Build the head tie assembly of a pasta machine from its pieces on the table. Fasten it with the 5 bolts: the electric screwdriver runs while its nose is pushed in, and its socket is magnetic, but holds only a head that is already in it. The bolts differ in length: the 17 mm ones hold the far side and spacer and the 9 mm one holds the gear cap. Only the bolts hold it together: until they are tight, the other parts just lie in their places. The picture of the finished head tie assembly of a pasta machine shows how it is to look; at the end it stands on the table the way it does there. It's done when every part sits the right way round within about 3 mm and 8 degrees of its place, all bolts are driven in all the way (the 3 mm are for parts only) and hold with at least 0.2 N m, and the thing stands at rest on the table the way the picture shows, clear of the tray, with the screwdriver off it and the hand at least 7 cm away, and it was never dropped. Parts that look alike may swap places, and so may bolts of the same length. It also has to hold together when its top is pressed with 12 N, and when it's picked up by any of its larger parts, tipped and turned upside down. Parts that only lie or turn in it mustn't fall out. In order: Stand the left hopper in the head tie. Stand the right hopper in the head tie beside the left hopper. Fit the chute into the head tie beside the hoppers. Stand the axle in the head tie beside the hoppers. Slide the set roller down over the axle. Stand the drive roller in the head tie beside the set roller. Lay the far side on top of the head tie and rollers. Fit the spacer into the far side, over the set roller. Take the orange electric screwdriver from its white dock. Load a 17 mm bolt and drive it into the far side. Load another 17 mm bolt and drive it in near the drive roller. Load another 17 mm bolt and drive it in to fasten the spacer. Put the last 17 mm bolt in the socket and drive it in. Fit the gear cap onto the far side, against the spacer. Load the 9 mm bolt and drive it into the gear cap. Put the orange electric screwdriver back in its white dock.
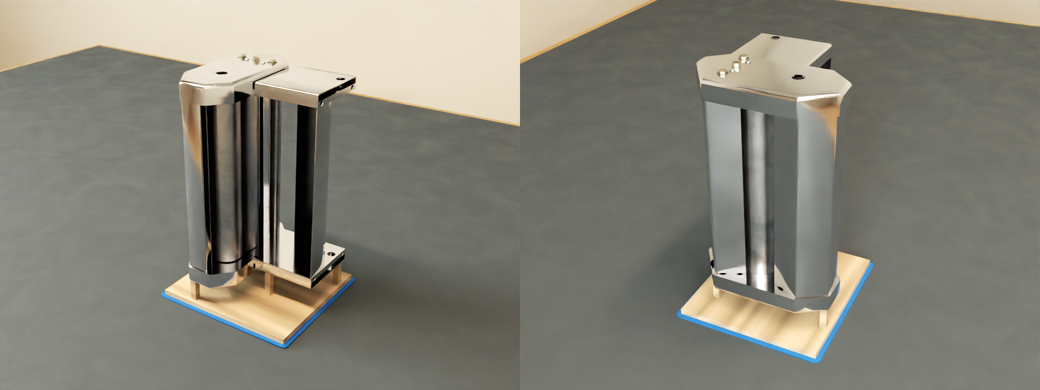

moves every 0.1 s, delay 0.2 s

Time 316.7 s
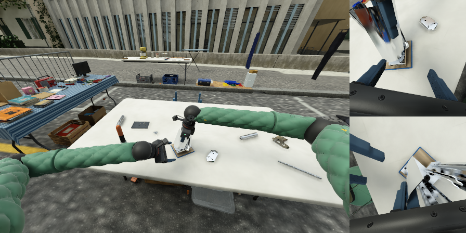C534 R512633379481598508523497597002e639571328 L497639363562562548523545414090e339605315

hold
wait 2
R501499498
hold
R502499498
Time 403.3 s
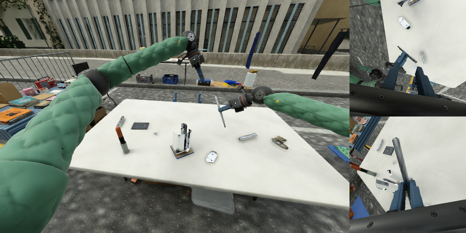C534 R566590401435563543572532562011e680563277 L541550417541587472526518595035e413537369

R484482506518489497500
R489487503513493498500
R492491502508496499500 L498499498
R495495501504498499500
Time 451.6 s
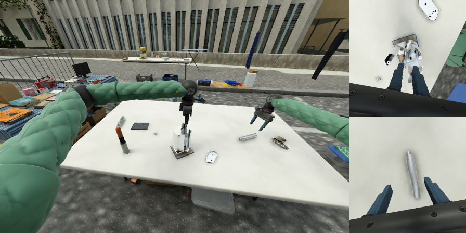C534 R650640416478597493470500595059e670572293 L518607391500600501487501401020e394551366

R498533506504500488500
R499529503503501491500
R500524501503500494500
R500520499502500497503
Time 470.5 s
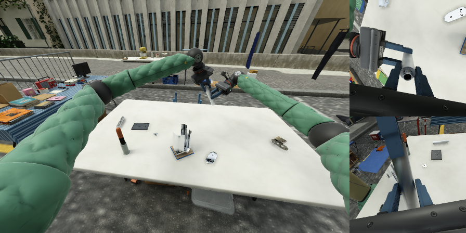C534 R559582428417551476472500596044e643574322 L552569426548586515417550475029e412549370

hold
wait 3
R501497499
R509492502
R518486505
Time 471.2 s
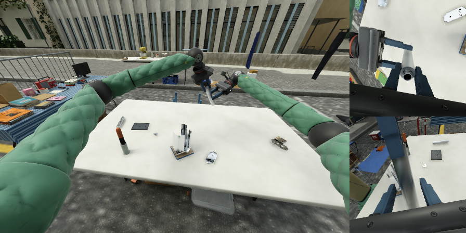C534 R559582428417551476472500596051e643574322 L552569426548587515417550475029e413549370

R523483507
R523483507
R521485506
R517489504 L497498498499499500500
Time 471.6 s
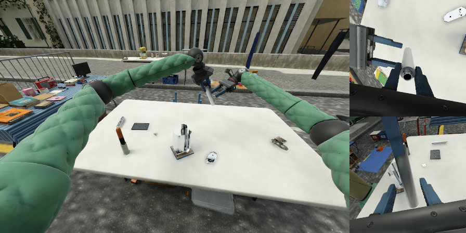C534 R566578430417551476472500596051e644571322 L552569426548587515417550475029e413549370

R509494501 L490500494495494500500
L482501489489488501500
L474502485484482503500
L470503482480477505500
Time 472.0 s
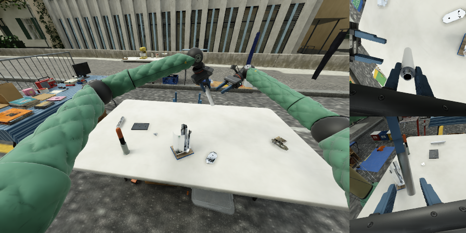C534 R574574433417551476472500596051e643569323 L551569425547587514418549470029e411549370

L469504480479475506500
L469504478479474507500
L468504478481474508500
L467504477481473509500e488496496
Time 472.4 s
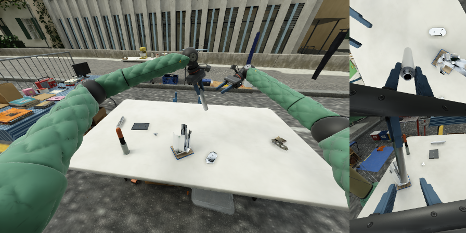C534 R574574433417551476472500596051e643569323 L539571418537593502431529434029e405548368

Re490500508 L467503478482474510500
L466502478482473511500
L467503480483473512500
L469506483484475513500
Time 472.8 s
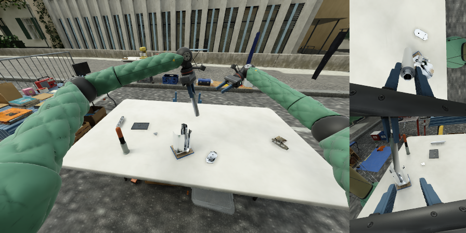C534 R574573433417551476472500596051e644567323 L525573409526596488462499408029e397544366

L473510486486479511500
L478513490487483508500
L485514496490491504500
L490513501493497500500
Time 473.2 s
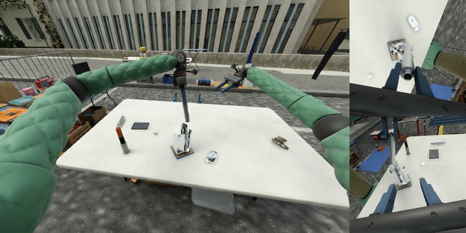C534 R574572433417551476472500596051e644567323 L513576402516595473501473404029e390543363

L495510502495499499500
L497507502497500499500
L499503501498500499500
L499501500498500499500
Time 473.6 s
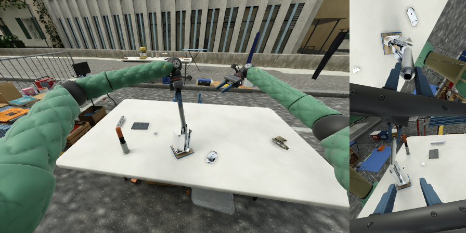C534 R574572433417551476472500596051e644567323 L508583401516592463510461408029e388547363

hold
hold
hold
hold
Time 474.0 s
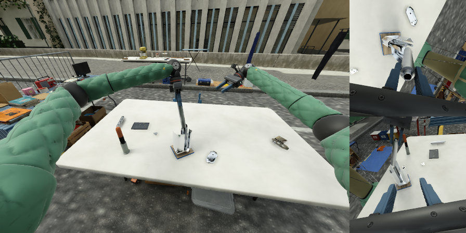C534 R574572433417551476472500596051e644567323 L508584402517590461509459409029e388549363

hold
L499498499
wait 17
L501498500
L505498502500500501500
L508499504
L510500503
L509502502
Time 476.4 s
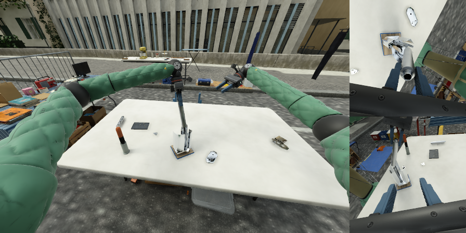C534 R574572433417551476472500596051e644567323 L510584403516591461510459409029e390549363

L506502502
L501502501500500500500
L499503499
L498502498
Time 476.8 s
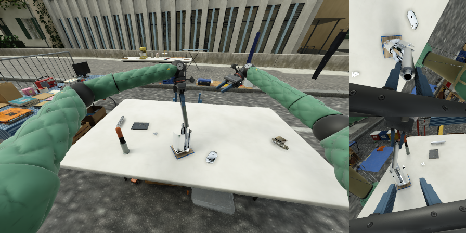C534 R574572433417551476472500596051e644567323 L513586405516591461510459409029e394549365

L499502498
L499501498
L499500497
L500499497
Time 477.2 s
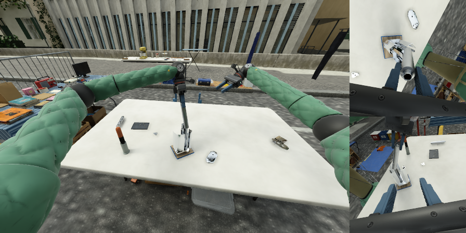C534 R574572433417551476472500596051e644567323 L513588404516591461510459409029e394550365

L501499497
L500498497
L500498497
L500498496502500500500
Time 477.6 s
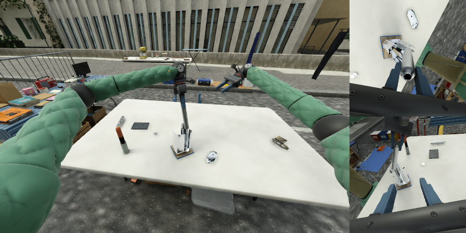C534 R574572433417551476472500596051e644567323 L514588403516591461510459409029e394550365

L501497493504500501500
L502496491506500502500
L503495490507500503500
L504495489507500504500
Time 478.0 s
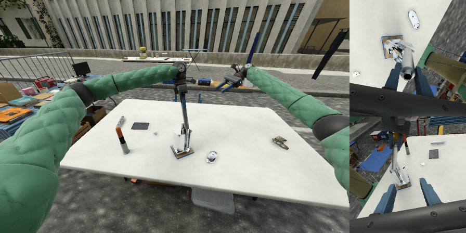C534 R574572433417551476472500596051e644567323 L514587402514593466510464407029e393549365

L505496489507500504500
L505496490507500503500
L504496490507500503500
L502496490507500503500
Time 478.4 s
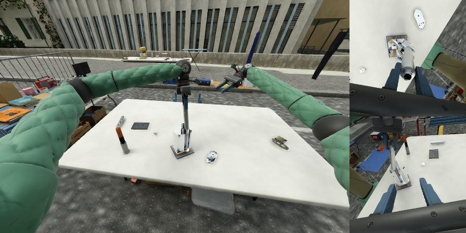C534 R574572433417551476472500596051e644567323 L516586398508597477512477404029e394545365

L501497489508500503500
L501498489508500503500
L501498490507500503500
L502498492506500503500
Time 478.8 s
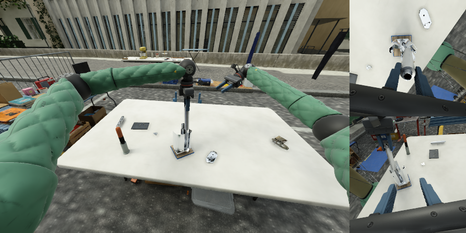C534 R574572433417551476472500596051e644567323 L518586394503599490513490401029e394540364

L502498493505500502500e508495502
L501498495504500501500
hold
hold
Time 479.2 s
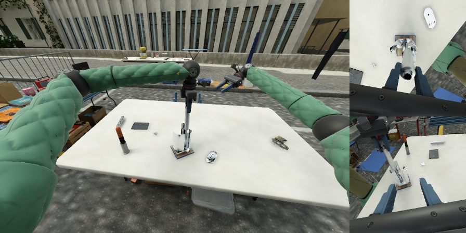C534 R574572433417551476472500596051e644567323 L519586391500600499513499401029e395537364

hold
hold
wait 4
L499500499
L499501500
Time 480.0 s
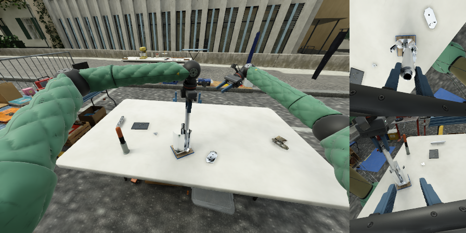C534 R574572433417551476472500596051e644567323 L519586391500600500513500401029e395536364

L499502500
L499503500
L499503499
L498502499
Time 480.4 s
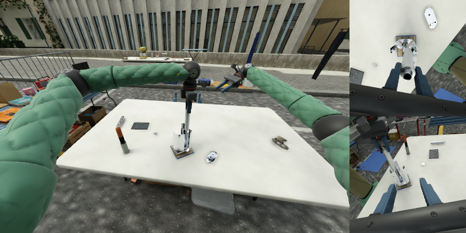C534 R574572433417551476472500596051e644567323 L519587391500600500513500401029e396537364

hold
hold
hold
hold
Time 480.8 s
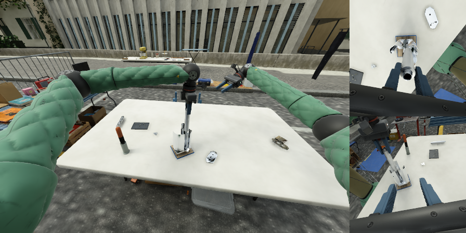C534 R574572433417551476472500596051e644567323 L519589391500600500513500401029e395538364

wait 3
L499498499
L500506498
L500518498
L500526498
L500529498
L500529498499500500500
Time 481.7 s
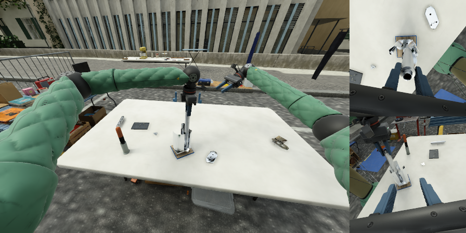C534 R574572433417551476472500596051e644567323 L519593391499600500513500401029e396539365

L499530498
L498530498
L498530499e504519502
L498530499
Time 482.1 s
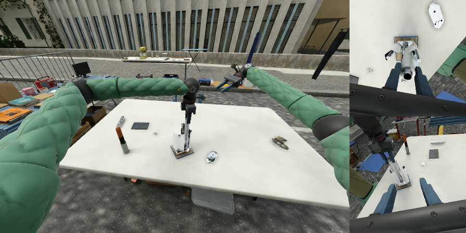C534 R574572433417551476472500596051e644567323 L519607391499600501513501401029e396546366

L498529499
L498521499
L498513499
L498506499
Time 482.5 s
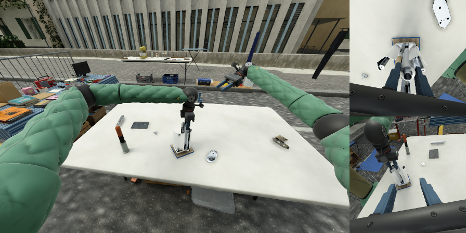C534 R574570433417551476472500596051e644566323 L519619391499600501513501401029e396551366

L499503500
L499501500
hold
hold
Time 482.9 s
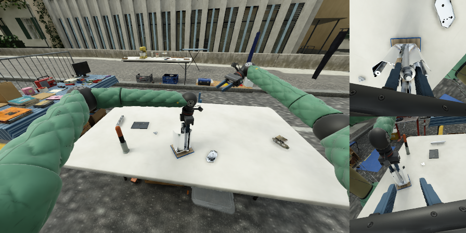C534 R574570433417551476472500596051e644566323 L519624392499600500513500401029e396554366

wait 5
L499500499500500500515
L499500499500500500508
hold
hold
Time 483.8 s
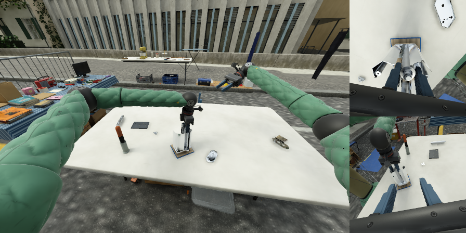C534 R574570433417551476472500596051e644566323 L519624392499600500513500401029e396554366

L499495499
L498484498
L498473498
L498467498
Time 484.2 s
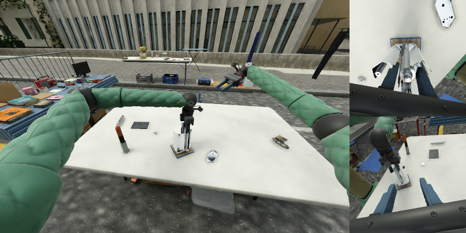C534 R574570433417551476472500596051e644566323 L519624392499600500513500401037e396554366

L498467498
L499470500
L501475500
L501486499
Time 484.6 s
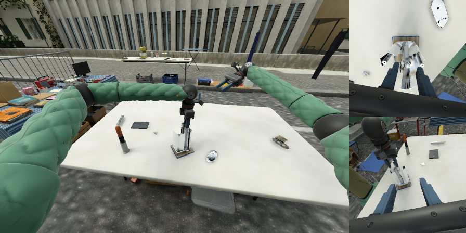C534 R574570433417551476472500596051e644566323 L518612391499600500513500401037e395549366

L500495499
hold
hold
hold
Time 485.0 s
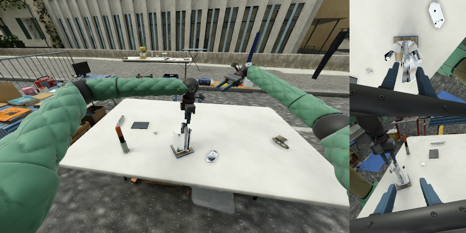C534 R574570433417551476472500596051e643566323 L519605392499600500513500401037e396546365

hold
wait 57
L494495502501497500503
L485489508502493500500
L474484514503488500506e484494493
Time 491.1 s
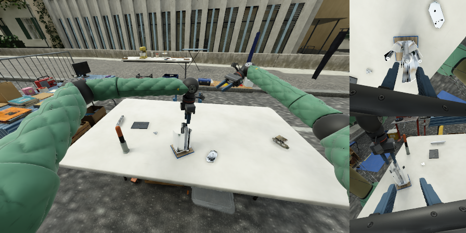C534 R574570433417551476472500596051e644566323 L519605392499600500514500401037e396546365

L463484519504485499500
L457486523504485499503
L453487525503485499500
L452490524503486500503e472499487
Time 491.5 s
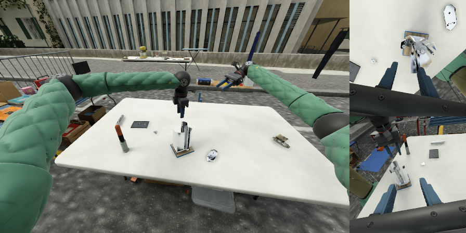C534 R574568433417551476472500596051e643565323 L506597399500600505532505405046e387540362

L452492523503488500500
L453494522503488499500
L454498521503489499500
L455497522503490499505
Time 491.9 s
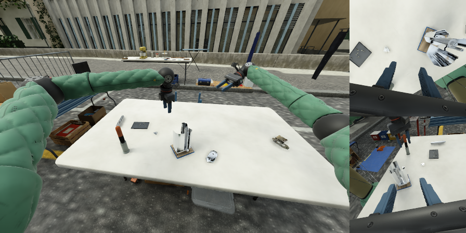C534 R574570433417551476472500596051e644566323 L486596411499600509551508414049e372541355

L455496521503490499500e482502488
L454496521503489499500
L454496522503489499500
L455500522502490499504
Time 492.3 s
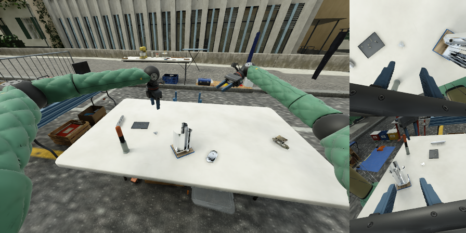C534 R574571433417551476472500596051e644566323 L466595421500599513564510424054e360542347

L453502524502490499500
L453505523503491499500e490506492
L454505523503491499500
L453505524503490499505
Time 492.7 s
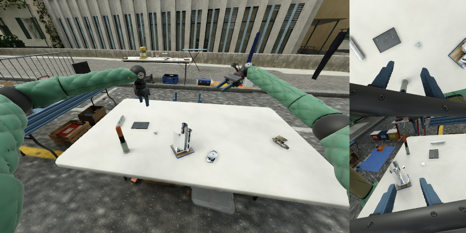C534 R574571433417551476472500596051e644566323 L446596432499599516576511435058e351544340

L457507523503490498500
L457509522503490498500
L456508521503490499500e498506499
L455510521503490499504
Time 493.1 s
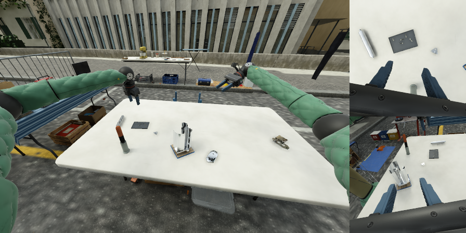C534 R574570433418551476472500596051e644566323 L426600443500598519585511448063e345547334

L458512521503490498500
L457516522503489498503
L457518523503489498500
L460520521503489497500
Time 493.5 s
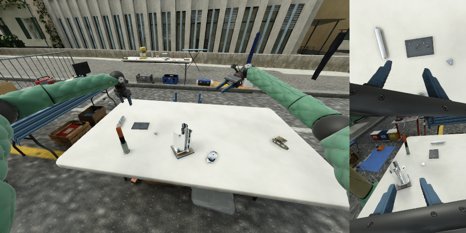C534 R575572433418551476472500596051e645567323 L406607454499597523592510462070e341551331

L464523519503489497500e507511508
L465527518504488497500
L467530518504487497500
L472531515504488497500
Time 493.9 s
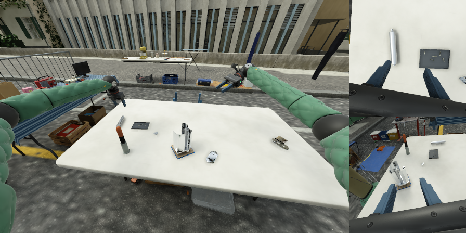C534 R575571433418551476472500596051e645566323 L388617463499597526598506479070e341555330

L480528512503490498500
L486521508502493498500
L492513504502495499500
L495505501502497499500
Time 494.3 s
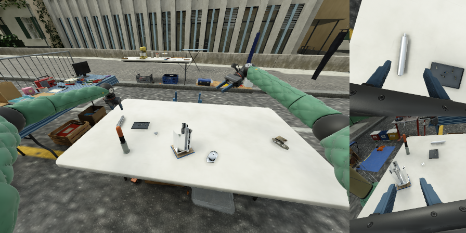C534 R575571433418551476472500596051e645566323 L377631470499595530600502496070e342560331

hold
hold
hold
hold
